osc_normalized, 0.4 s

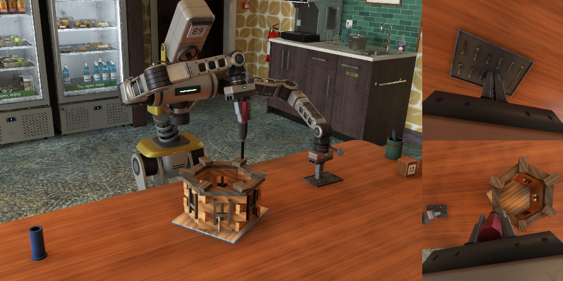R 417 65 347, 29 4 -95, 14 -99 0, 30. L 404 483 15, 0 0 -100, 12 -99 0, 2. Base. Camera 1688 -857 827, -80 49 -34, 52 85 1

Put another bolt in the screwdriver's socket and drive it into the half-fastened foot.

[0.000, 0.000, 0.000, 0.000, 0.000, 0.000, 1.00, 0.001, 0.002, 0.025, 0.000, 0.000, 0.000, 1.00, 0.000, 0.000, 0.000]
